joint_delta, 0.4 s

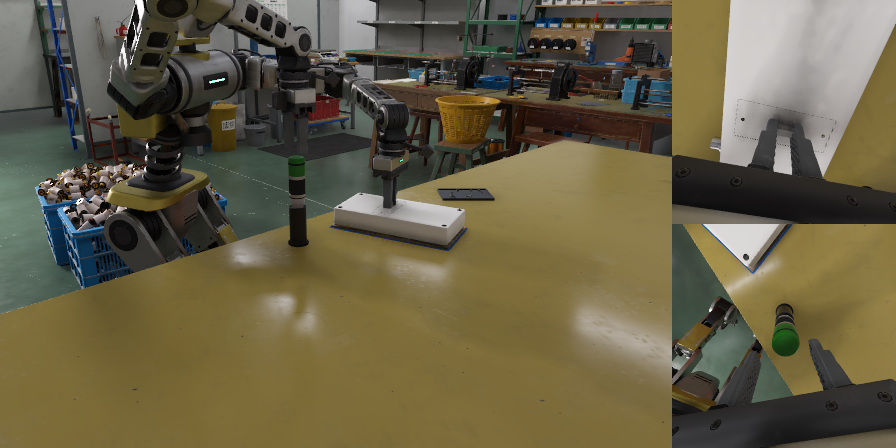R joints 138 30 -125 118 -55 69 23, 352 -113 232, 0 0 -100, 71 -71 0, 58. L joints 86 12 -99 64 -89 80 41, 531 52 64, -1 0 -100, -20 -98 0, 17. Torso joints 352. Base. Camera 768 -1191 490, -27 89 -36, 96 29 0

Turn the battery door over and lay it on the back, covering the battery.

R500500500500500500500500 L498499499497499498498515 B500500500
